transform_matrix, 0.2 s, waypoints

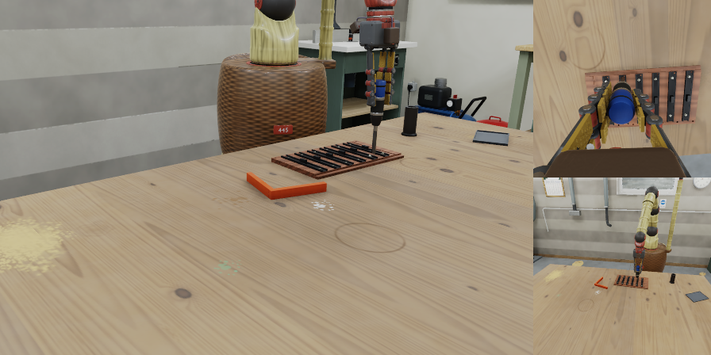R 549 162 169, 5 3 -100, 44 -90 -1, 31. Base. Camera 1772 -334 389, -93 17 -32, 17 98 2
matrix: 0.895 0.443 0.047 0.549 0.442 -0.896 0.034 0.162 0.057 -0.009 -0.998 0.169; gripper: 0.031
base: 0.000 0.000 0.000

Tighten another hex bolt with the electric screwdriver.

matrix: 0.895 0.443 0.046 0.549 0.442 -0.896 0.034 0.160 0.057 -0.010 -0.998 0.170; gripper: 0.000
